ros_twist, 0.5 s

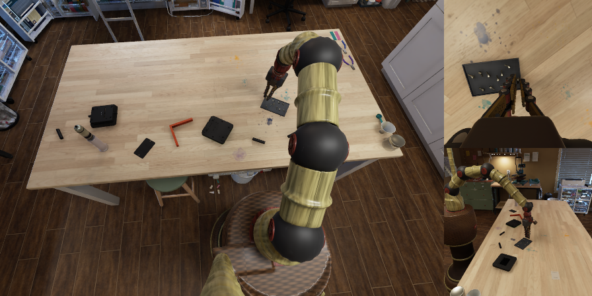R 753 -139 56, 6 8 -99, 57 82 10, 8. Base. Camera 42 183 954, 41 -4 -91, -9 -100 0

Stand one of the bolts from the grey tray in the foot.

twist: {linear: {x: -0.036, y: 0.152, z: 0.041}, angular: {x: -0.03, y: 0.02, z: -1.33}}
gripper: {position: 0.006}
cmd_vel: {linear: {x: 0.000, y: 0.000}, angular: {z: 0.000}}
